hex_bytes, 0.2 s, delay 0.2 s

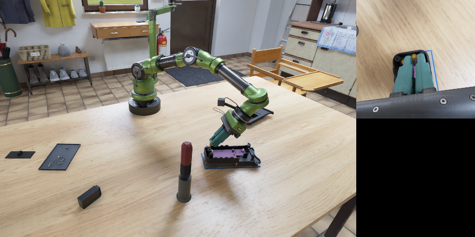R 150 498 667, -59 81 -5, -8 0 100, 9. Camera 584, 2 52 86, 100 -3 0

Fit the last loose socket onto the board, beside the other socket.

8007FF806800800800FF8
